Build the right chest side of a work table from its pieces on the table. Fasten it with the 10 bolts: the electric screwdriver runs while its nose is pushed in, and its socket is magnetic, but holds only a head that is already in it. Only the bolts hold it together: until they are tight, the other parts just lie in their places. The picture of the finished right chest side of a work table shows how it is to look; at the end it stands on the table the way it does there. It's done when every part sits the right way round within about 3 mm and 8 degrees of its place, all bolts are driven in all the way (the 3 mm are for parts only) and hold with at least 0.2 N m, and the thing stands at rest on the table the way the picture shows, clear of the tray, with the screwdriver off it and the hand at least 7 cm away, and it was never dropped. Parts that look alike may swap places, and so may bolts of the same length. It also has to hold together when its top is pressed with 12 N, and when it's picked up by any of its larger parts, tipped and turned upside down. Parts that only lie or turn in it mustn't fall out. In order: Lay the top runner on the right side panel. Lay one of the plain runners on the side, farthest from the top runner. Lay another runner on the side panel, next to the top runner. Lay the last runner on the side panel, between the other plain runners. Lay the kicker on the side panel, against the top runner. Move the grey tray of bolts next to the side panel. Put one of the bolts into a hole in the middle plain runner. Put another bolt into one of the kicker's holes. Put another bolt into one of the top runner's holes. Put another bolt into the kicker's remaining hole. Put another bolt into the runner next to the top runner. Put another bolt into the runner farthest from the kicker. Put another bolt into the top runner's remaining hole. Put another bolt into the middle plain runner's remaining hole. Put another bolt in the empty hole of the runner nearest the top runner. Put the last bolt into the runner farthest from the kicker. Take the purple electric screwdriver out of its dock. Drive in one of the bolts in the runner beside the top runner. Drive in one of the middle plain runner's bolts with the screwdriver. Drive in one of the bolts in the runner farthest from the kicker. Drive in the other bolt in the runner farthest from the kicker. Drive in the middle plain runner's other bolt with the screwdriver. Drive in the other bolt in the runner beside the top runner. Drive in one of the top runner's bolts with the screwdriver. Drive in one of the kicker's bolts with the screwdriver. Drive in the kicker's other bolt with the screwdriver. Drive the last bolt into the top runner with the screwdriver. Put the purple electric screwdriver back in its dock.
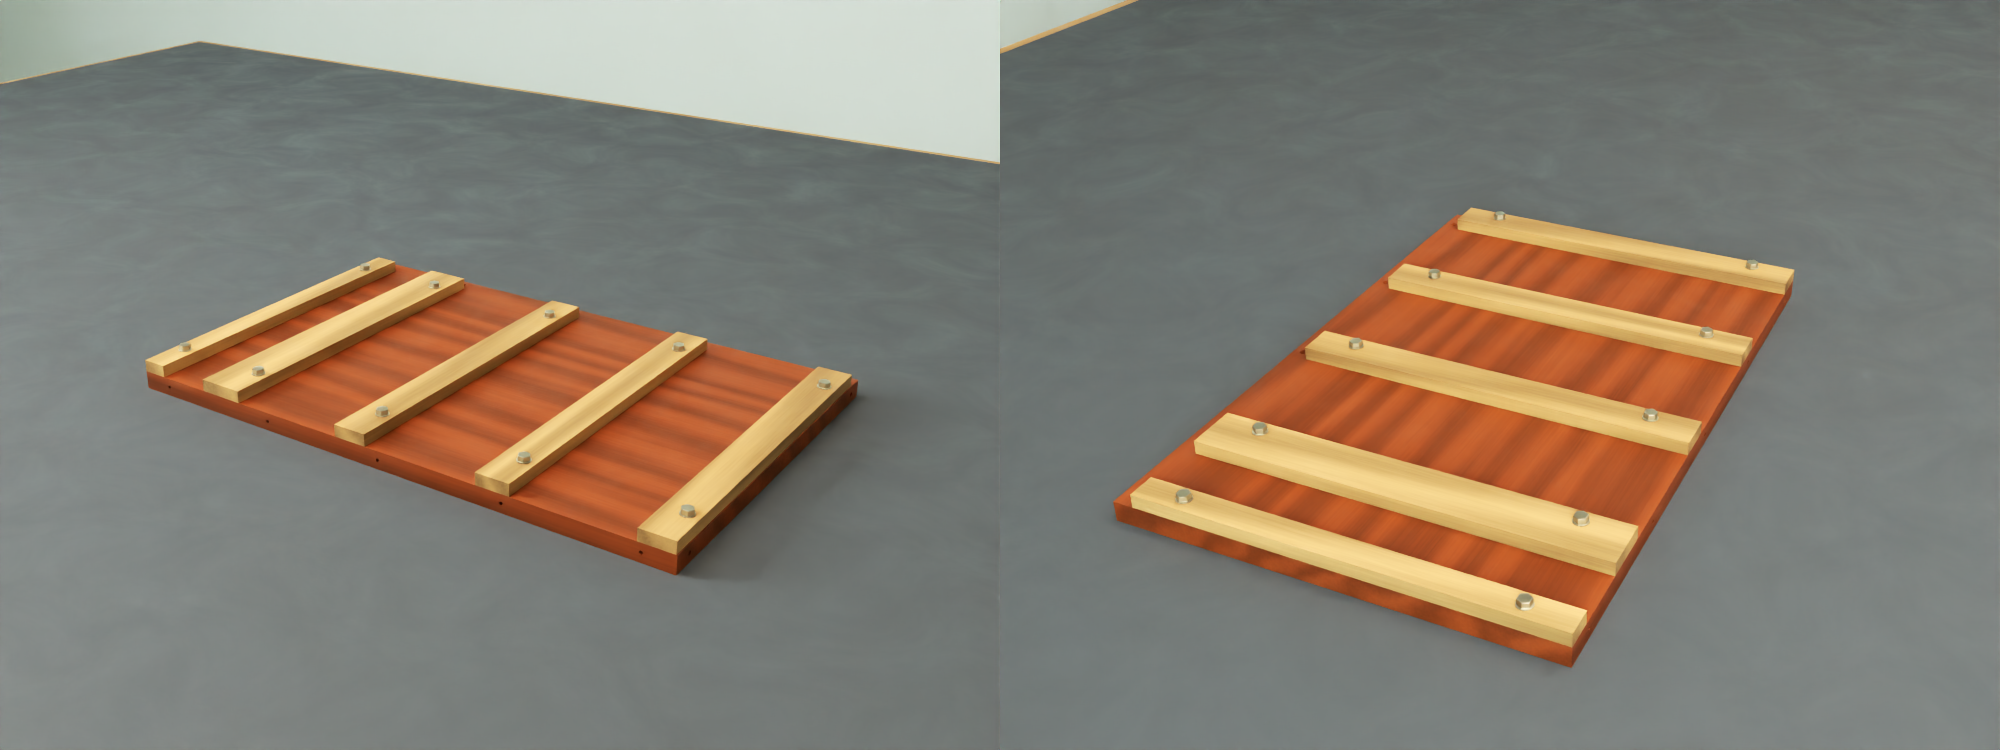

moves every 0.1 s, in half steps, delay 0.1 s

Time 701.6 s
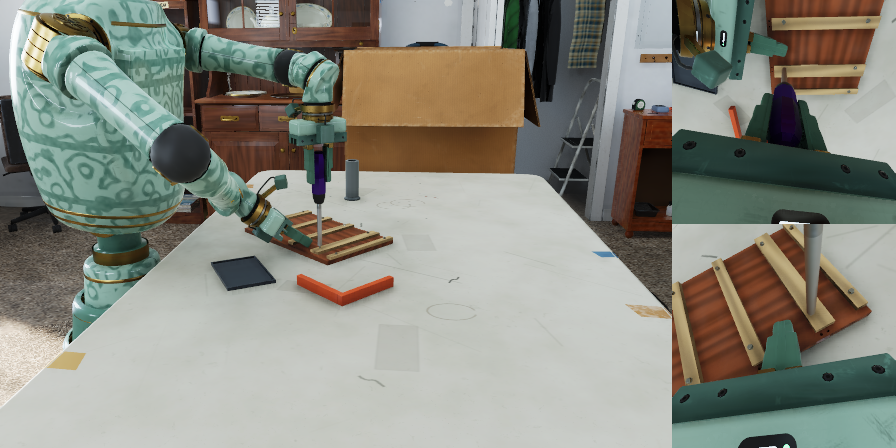C518 R488612561573561531539501408000e441547479 L494575554502600499588499547028e476521624

hold
L501506502
hold
L500508500
hold
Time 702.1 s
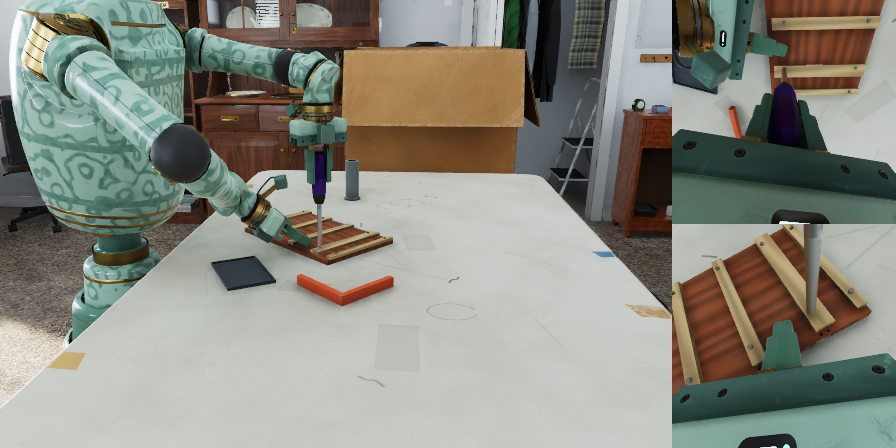C518 R488612561573561531539501408000e441547479 L495575554502600499588499547028e476522624

hold
hold
hold
L500508500
hold
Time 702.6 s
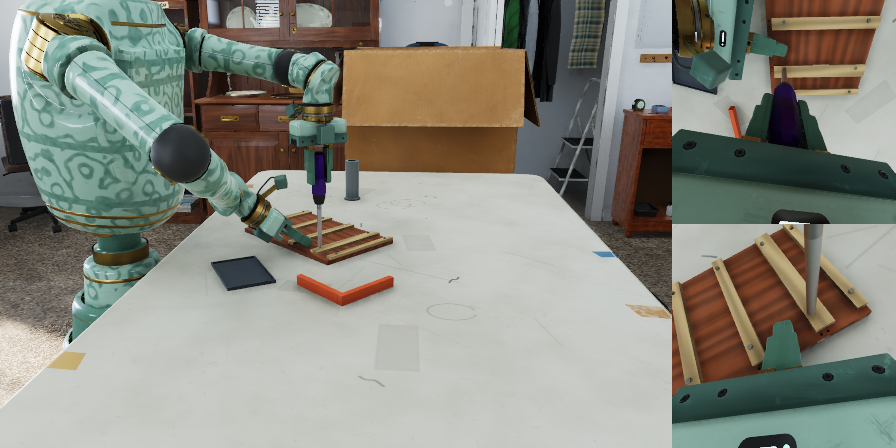C518 R488612561573561531539501408000e441547479 L494576554502600499588499547028e476522624

hold
hold
L500508500
hold
hold
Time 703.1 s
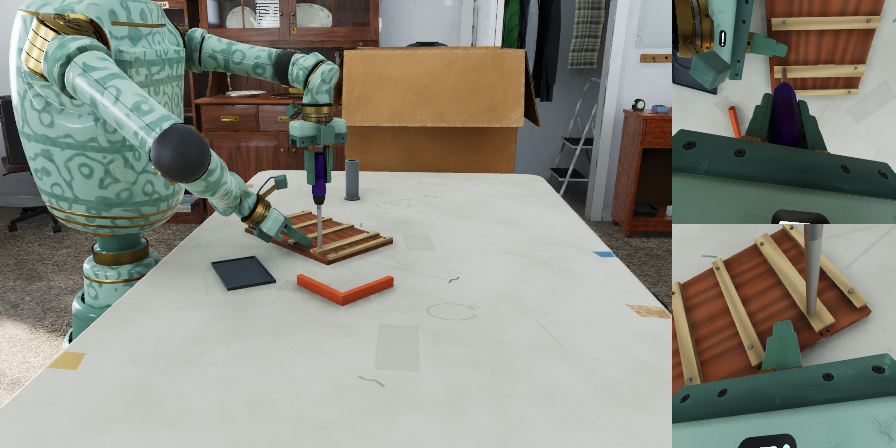C518 R488612561573561531539501408000e441547479 L494576554502600499588499547028e476522624

hold
L500508500
hold
hold
hold
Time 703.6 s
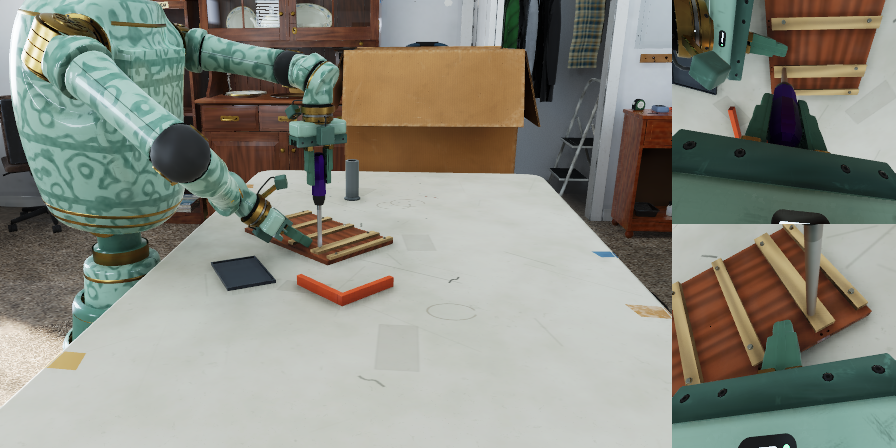C518 R488612561573561531538501408000e441547479 L494576554502600499588498547028e476522624

hold
hold
L500508500
hold
hold
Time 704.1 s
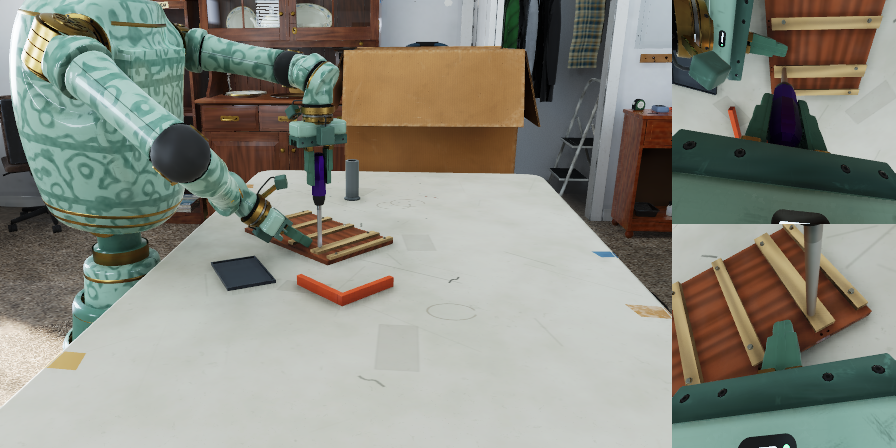C518 R488612561573561531538501408000e441547479 L494576554502600499588498547028e476522624

hold
hold
L500508500
hold
hold
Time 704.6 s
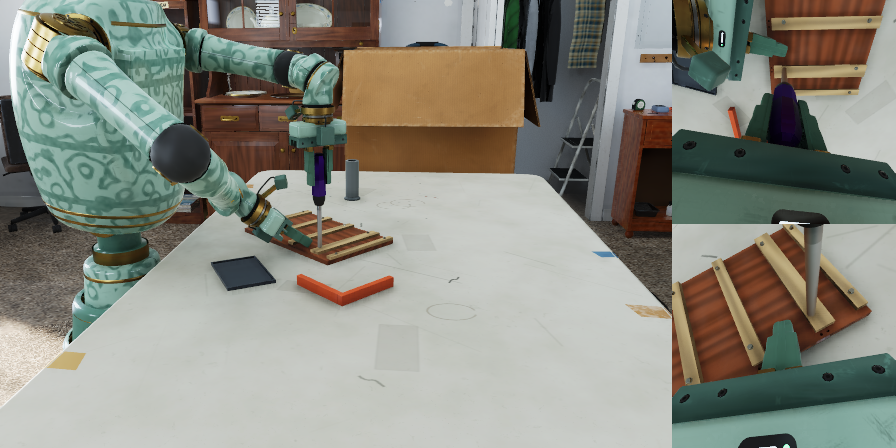C518 R488612561573561531538501408000e441547479 L494576554502600499588498547028e476522624

hold
L500508500
hold
hold
hold
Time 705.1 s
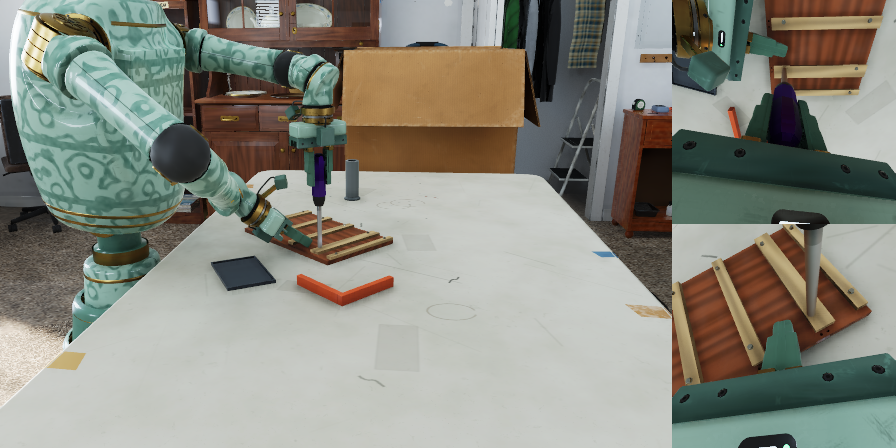C518 R488612561573561531538501408000e441547479 L494577554502600499588498547028e476522624

hold
L500508500
hold
hold
hold
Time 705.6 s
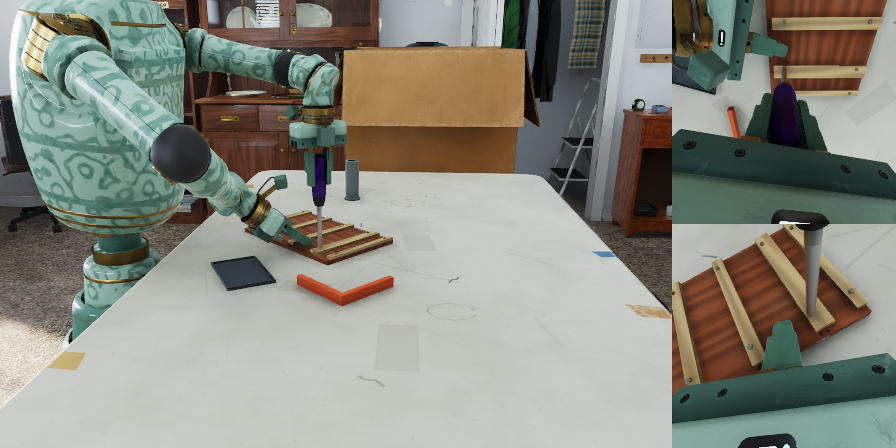C518 R488612561573561531538501408000e441547479 L494577554502600499588499548028e476522624

hold
hold
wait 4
Le510444498
hold
L500500500
